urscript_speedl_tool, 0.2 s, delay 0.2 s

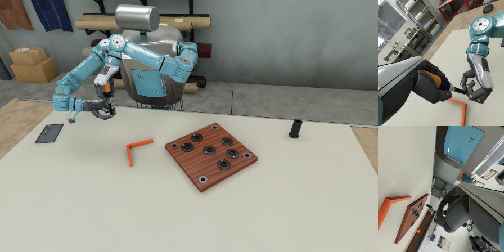R -369 626 853, 80 37 -47, 51 0 86, 0, tips 18 39 106, 19 53 107, 7 45 64. L -362 513 842, -2 100 1, 47 0 88, 20, tips 15 -22 125, 24 -59 126, 6 -56 126. Base. Camera 1550, -2 63 78, 100 3 0

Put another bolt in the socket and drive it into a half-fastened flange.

speedl(in_tool([0.000, 0.000, 0.000, 0.00, 0.00, 0.00]), a=5) # right
rq_move(254) # right
set_thumb([0.000, 0.000, 0.000]) # right
set_index([0.000, 0.000, 0.000]) # right
set_middle([0.000, 0.000, 0.000]) # right
speedl(in_tool([-0.002, -0.002, 0.001, 0.00, 0.00, 0.00]), a=5) # left
rq_move(241) # left
set_thumb([0.000, 0.000, 0.000]) # left
set_index([0.000, 0.000, 0.000]) # left
set_middle([0.000, 0.000, 0.000]) # left
set_base([0.000, 0.000, 0.00])
